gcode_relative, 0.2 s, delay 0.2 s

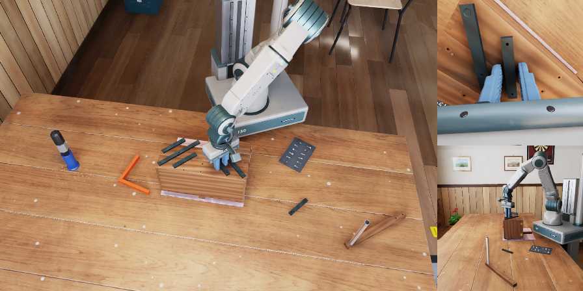R 360 -216 949, 0 0 -100, 30 -96 -1, 22. Base. Camera 996 -429 1937, -57 19 -80, 30 95 0

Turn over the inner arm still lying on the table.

G91 G1 X3.8 Y-1.1 Z19.8 A-0.2 B-0.4 C-0.3 S21.5
